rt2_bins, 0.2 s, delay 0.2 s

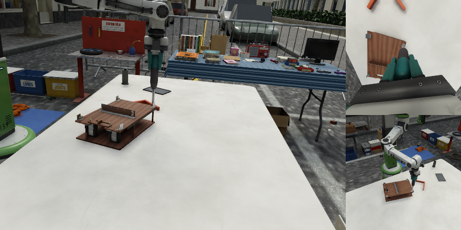R 843 -157 1014, 0 -1 -100, 98 21 0, 32. Base. Camera 1051 -1332 1266, -9 93 -36, 99 13 7

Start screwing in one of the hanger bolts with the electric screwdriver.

0 128 129 131 128 128 128 255 128 128 128
